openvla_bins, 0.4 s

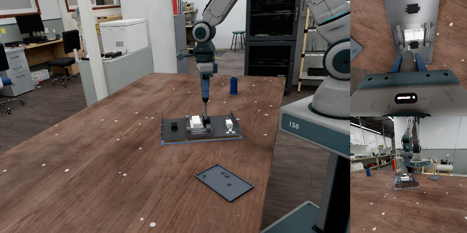R 115 -90 1006, 7 91 40, -2 -40 92, 34. Base. Camera 497, -7 -91 -40

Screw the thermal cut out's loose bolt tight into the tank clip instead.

135 129 128 130 123 138 0 128 128 128
